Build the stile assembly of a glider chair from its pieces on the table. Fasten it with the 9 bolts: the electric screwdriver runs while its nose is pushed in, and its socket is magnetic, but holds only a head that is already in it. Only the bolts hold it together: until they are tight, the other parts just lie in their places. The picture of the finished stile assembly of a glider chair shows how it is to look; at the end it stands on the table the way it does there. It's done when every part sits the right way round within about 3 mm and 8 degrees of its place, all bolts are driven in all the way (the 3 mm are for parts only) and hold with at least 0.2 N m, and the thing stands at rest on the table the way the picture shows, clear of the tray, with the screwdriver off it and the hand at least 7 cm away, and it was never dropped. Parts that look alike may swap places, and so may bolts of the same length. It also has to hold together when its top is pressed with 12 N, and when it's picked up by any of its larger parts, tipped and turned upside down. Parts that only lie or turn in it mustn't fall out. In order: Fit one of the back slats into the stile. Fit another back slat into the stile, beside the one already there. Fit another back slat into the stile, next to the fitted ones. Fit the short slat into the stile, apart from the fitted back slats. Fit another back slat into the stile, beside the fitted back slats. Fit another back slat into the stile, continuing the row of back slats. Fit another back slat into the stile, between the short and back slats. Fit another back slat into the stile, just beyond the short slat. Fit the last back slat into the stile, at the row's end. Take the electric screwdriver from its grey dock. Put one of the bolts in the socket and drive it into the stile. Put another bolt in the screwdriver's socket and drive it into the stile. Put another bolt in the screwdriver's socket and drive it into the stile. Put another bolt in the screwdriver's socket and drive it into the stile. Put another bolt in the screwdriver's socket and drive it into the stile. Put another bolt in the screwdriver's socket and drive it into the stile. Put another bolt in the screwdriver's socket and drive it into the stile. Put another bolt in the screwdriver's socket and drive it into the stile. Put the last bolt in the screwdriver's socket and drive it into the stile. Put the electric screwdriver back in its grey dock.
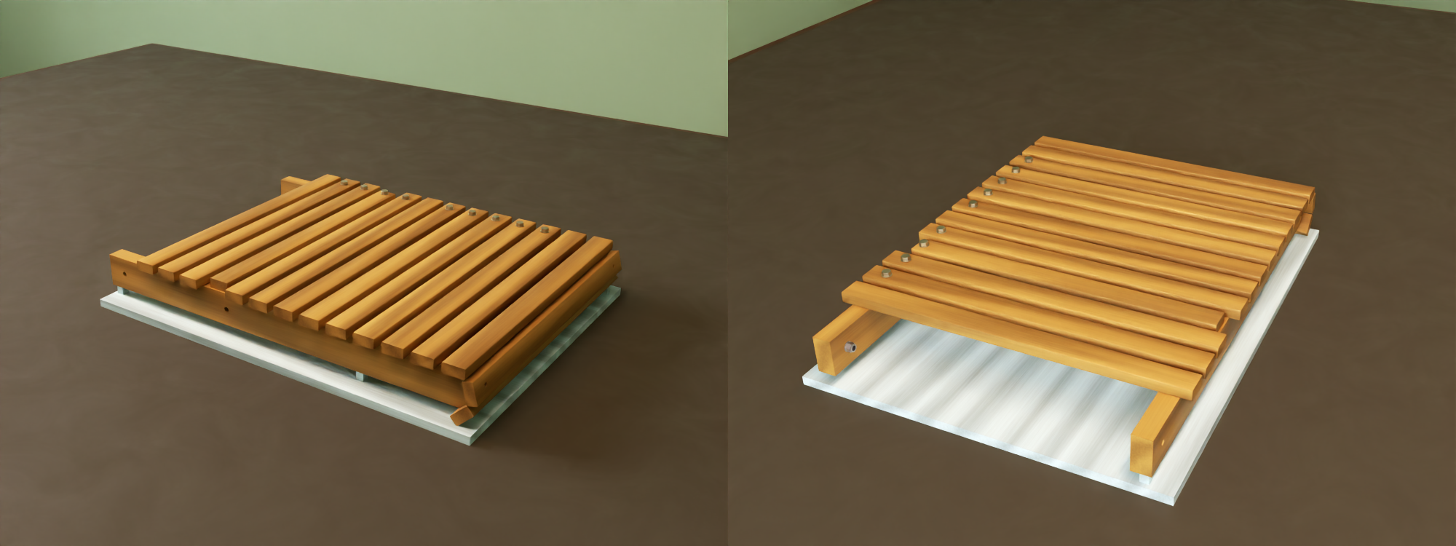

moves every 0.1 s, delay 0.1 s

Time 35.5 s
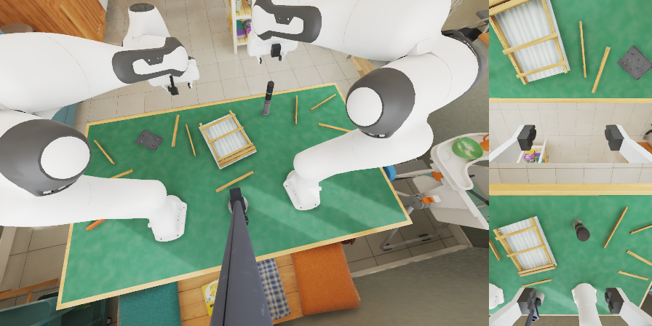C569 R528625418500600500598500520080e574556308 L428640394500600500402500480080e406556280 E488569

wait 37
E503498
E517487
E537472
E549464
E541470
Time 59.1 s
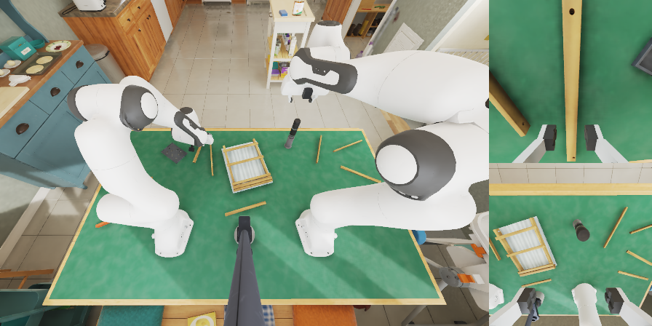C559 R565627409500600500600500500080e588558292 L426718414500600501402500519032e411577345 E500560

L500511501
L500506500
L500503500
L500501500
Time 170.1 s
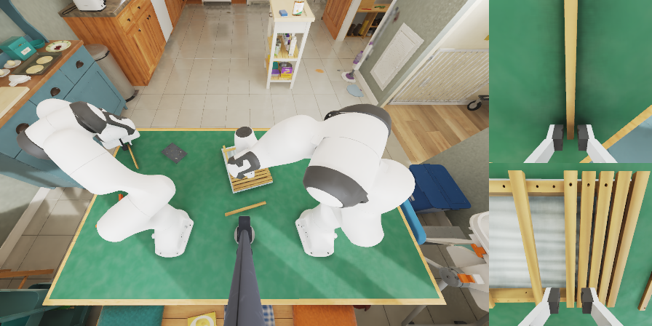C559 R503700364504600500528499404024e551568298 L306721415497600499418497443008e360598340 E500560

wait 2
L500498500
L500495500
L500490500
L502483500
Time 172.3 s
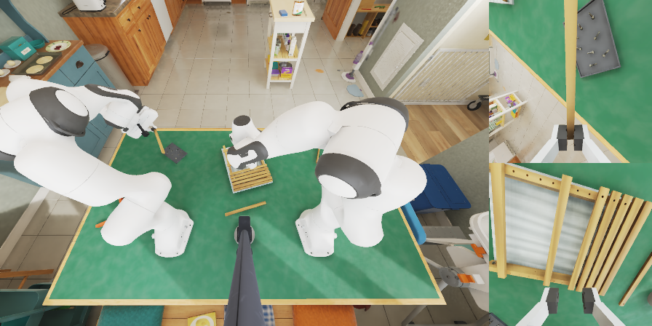C559 R499688371503600500555498416027e559565301 L368686421547586520427551455007e376572322 E500560

R489465523499473501500 L552485505506501487500
R489468523499474501500 L552486505507501487500
R490470523499474502500 L552486505507501487500
R490472524499474502500 L551487505507501487500
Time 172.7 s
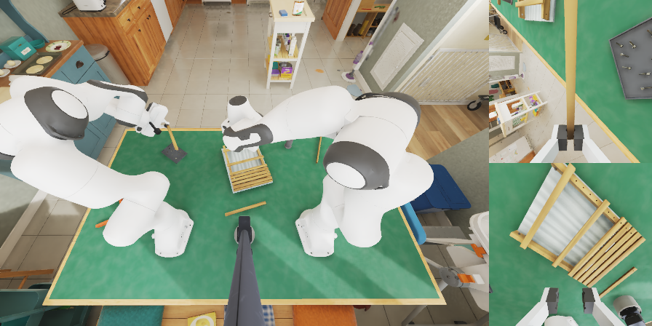C559 R495674381501600499584498445027e563564304 L390680423562574527437567461007e380569319 E500560

R489473524500474502500e491504502 L552488505507502487500
R488475523500473501500 L553489504506502487500e494503502
R489477523500473501500 L552489504506501487500
R490479524500474502500 L552489505507501487500
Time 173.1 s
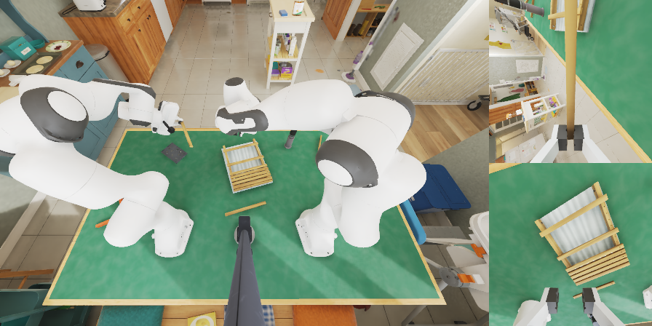C559 R490662391500600498598500483027e560565306 L412675425575558532450581470007e380569320 E500560

R490482524500474502500 L552491505507501487500
R491488522500476502500 L552492505507500487500
R492494519500479501500 L551492505507500487500
R494502514501484501500 L551493504507501488500
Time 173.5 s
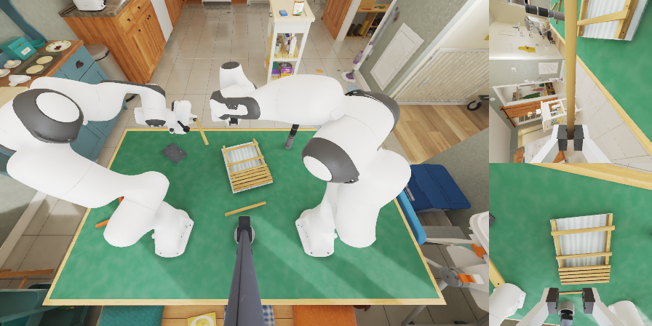C559 R486654401498600498598503522027e555568309 L434671427584540536466592479007e375573323 E500560

R495508509501490501500 L551493504507501488500e481526523
R497512505500495501500 L551493504507500487500
R498510502 L549494504507500487500
R500505500 L544495503506500489500
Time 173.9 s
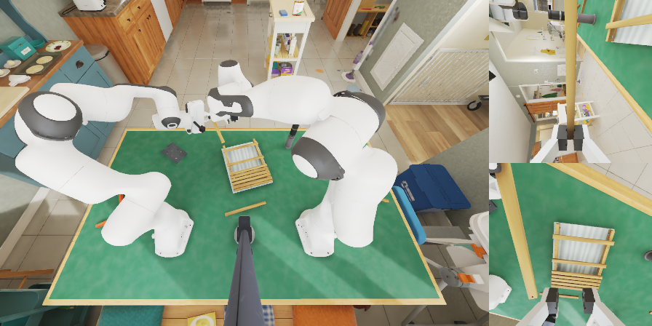C559 R484656405497600498592503538027e551571312 L453668428590523538481597488007e367584333 E500560

L535495503505500492500
R500500500 L525497502503500494500
L515498501
L506500500501499498500
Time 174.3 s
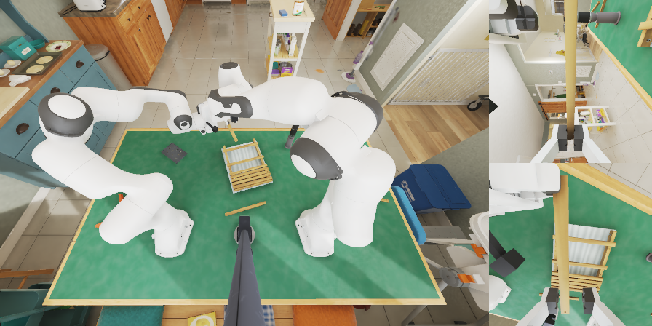C559 R484658405497600498592504539027e551571312 L470666430592506539495600497007e366592342 E500560

hold
L499500500500500500500
hold
hold
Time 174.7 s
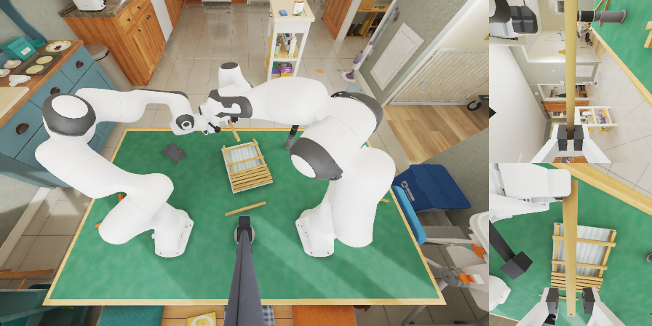C559 R484658405497600498592504538027e551571312 L473666430592503540497600498007e366593343 E500560

hold
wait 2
R500502500
R500506500
R500511500
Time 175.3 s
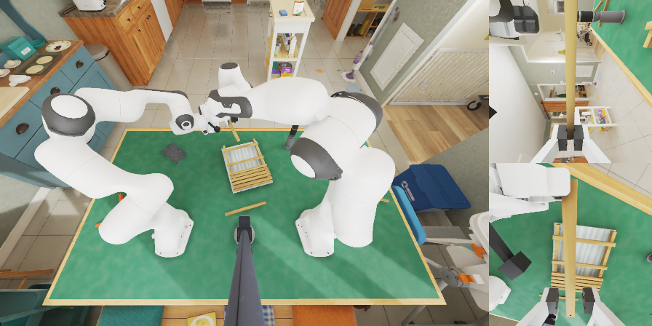C559 R484659405497600498592504538027e551571312 L473666430592504539497600498007e366593343 E500560

R500514499500499499500
R500512499
R500509500
R501505500
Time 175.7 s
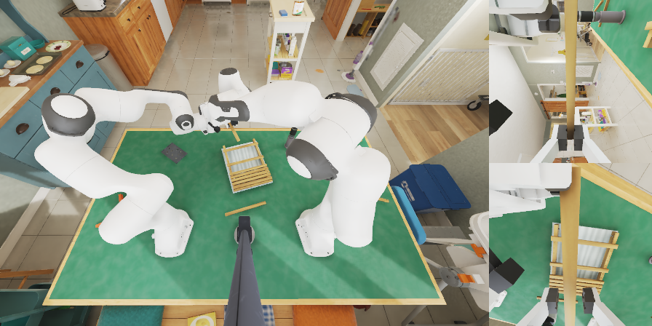C559 R484664405498600498592503539027e549573313 L473666430592504539497600498007e366593343 E500560

R500504499
hold
R500502500
hold
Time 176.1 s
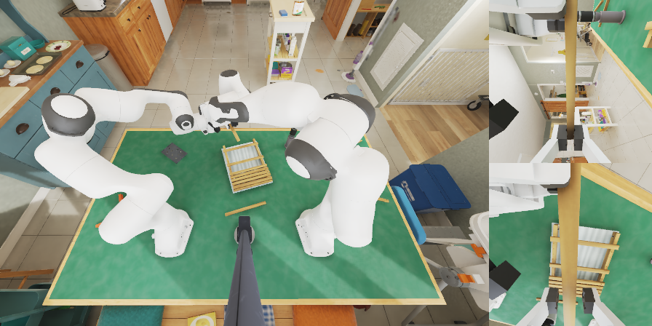C559 R484665405498600498592503539027e548573313 L473666430592504539497600498007e366593343 E500560

hold
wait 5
R500500500500500500496
hold
hold
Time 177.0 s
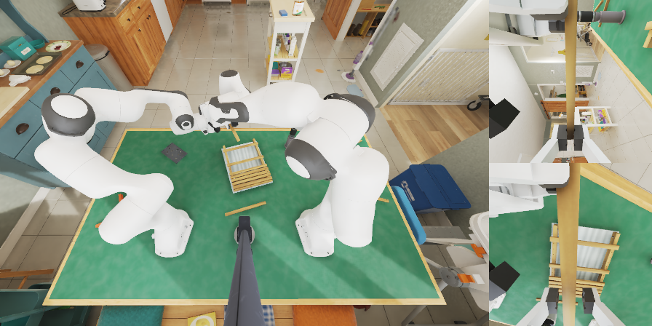C559 R484665405498600498592503539023e548573313 L473666430592504539497600498007e366593343 E500560

R500500500500500500496
hold
R500500500500500500496
hold
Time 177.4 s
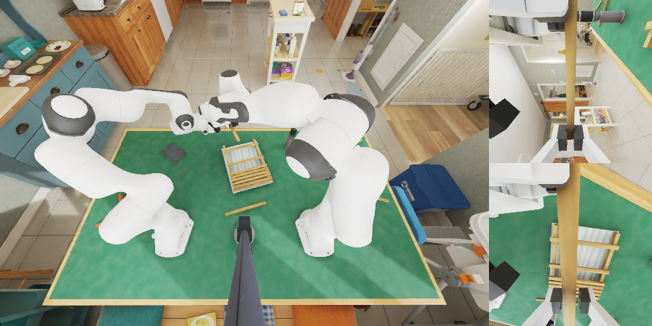C559 R484665405498600498592503539015e548573313 L473666430592504539497600498007e366593343 E500560

R500500500500500500496
hold
hold
hold
hold
R500500500500500500506
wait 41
L500500500500500500523
hold
hold
hold
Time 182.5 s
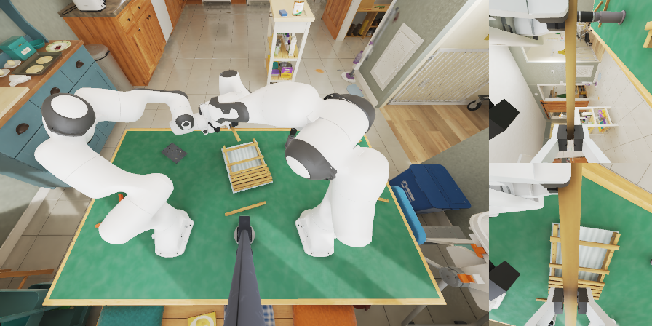C559 R484665405498600498592503540015e548573313 L473666430592504539497600498011e366593343 E500560

hold
hold
hold
L497500499
L493500497
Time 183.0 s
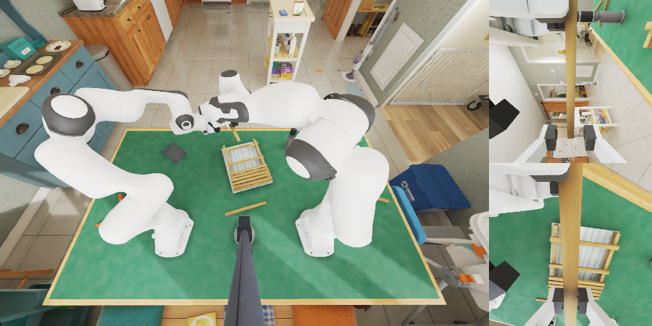C559 R484665405498600498592503540015e548573313 L473666430592504539497600498030e366593343 E500560

R500497500500499500500 L486499494
R501493499500497500500 L480498493500500500540
R504484497500492500500 L476495498500500503540
R507476495500487500500 L476492505501501506540
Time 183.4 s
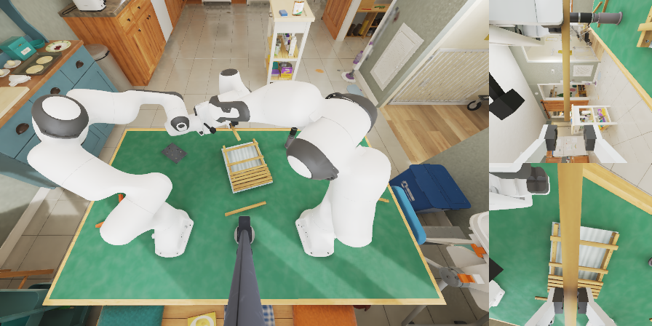C559 R484663405498600498590503543015e549572313 L466665428592504540497600497030e364591339 E500560

R508467494501482500500 L479486517501501510540
R509464492501477499500 L482482528501501513529
R510468491501475499500 L487477535502502517500
R511476491501474499500 L488475540502503519500
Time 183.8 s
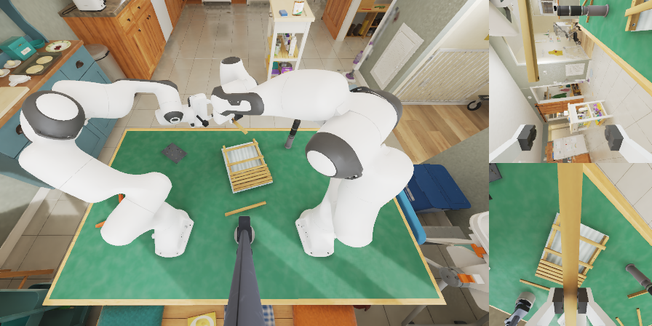C559 R488650402498600499574502568015e558567311 L457659436591518538481598499080e369583333 E500560

R511490491500474499500 L488474540503503522500
R511502491500474499500 L486474538503504523500
R511519490500474499500 L485474532502505524500
R511529491501476499500 L484475526502505525500
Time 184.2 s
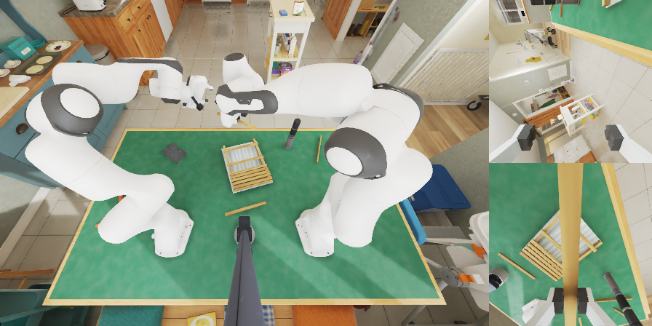C559 R492646398500600499546501589015e566564309 L453650450584541534455589504080e384575334 E500560

R510541491500478499500 L485477514502507526500
R509546492500479500500e489503499 L483481503501508526500
R508550493501481500500 L482486489500509525500
R507551494501483499500 L482490477499509524500
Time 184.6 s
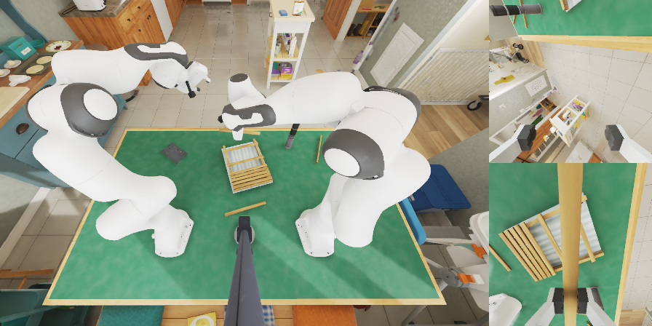C559 R497665394501600500509500600015e565564309 L444640456564572526423563513080e395570332 E500560

R507553495500484499500 L484494466499510523500
R507553495500485500500 L485498457498510522500
R506549495501487500500 L486501452497510521500
R505545495501489500500 L487502449496509519500
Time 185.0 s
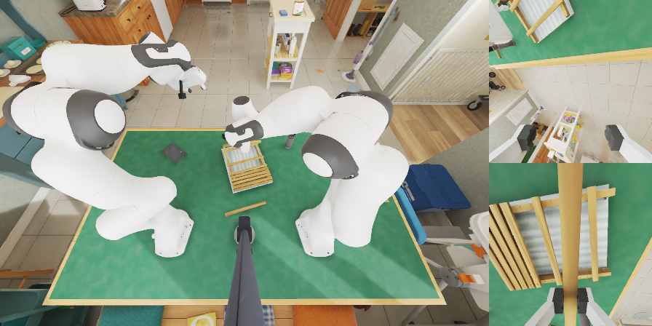C559 R499684392502600501487500599015e556568312 L438637444543588518411539523080e406563319 E500560

R504541497500492500500 L487504448495509517500
R503536499500495500500e480515508 L488505447495509515500
R502528499500497500500 L489506447495508514500
R500521499 L490505448495508513500e537506458
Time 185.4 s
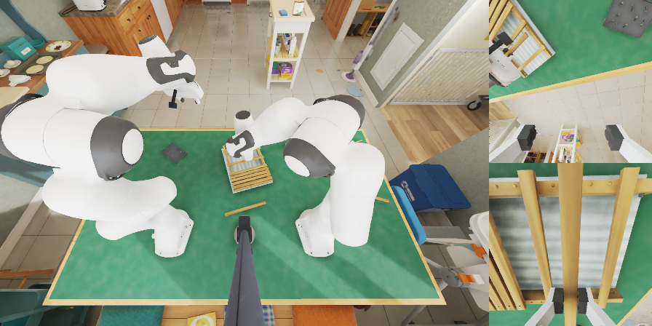C559 R501704391503600501474499597015e547575316 L432639419519598509407514535080e422559301 E500560

R500513501 L492505453495507512500
R500508501 L493505459495506510500
R499503501 L495505469496504507500
R499502499 L497503480497503504500
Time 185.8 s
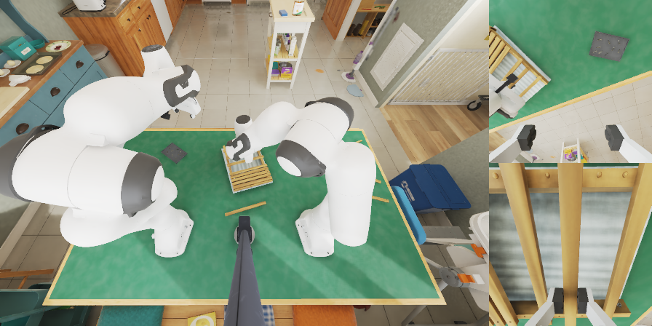C559 R501709391503600502473499596015e543578318 L428640401503600502410502543080e436562284 E500560

L498502490498501502500
L499501496
hold
hold
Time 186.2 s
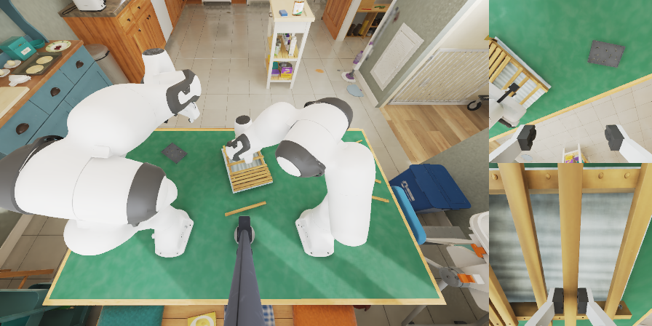C559 R501709391503600502473499596015e543579318 L428641397500600500410500544080e438564280 E500560

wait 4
R500501500
R500502500500499500500
R500504500
R500504501
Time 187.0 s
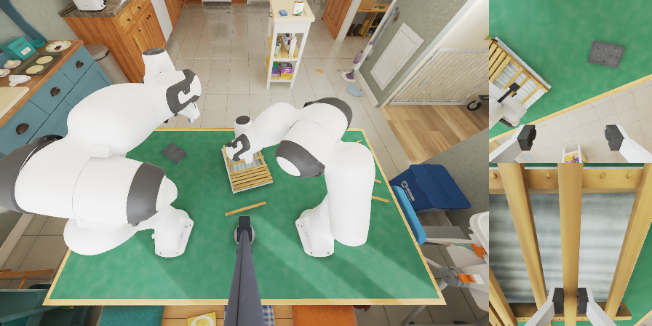C559 R501710391503600502473499596015e543579318 L428641397500600500410500544080e438564280 E500560

R501504501
R500502500
R500502500
hold
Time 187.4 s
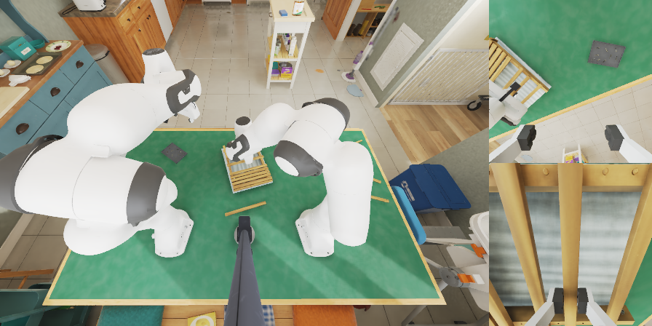C559 R501711391503600502473499596015e542580319 L428641397500600500410500544080e438564280 E500560

hold
R500500500
R500500500500500499500
hold
hold
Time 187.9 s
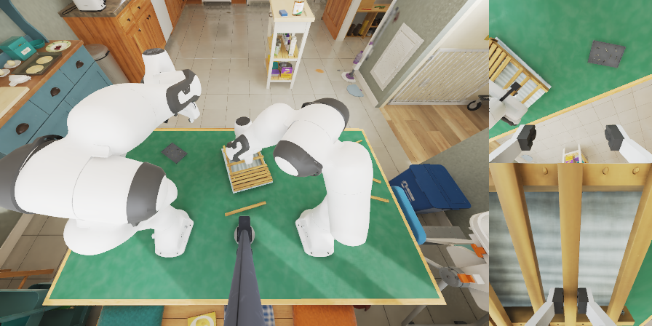C559 R501711391503600502473499596015e542580319 L428641397500600500410500544080e438564280 E500560

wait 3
R500500500500500500515
R500500500500500500509
hold
hold
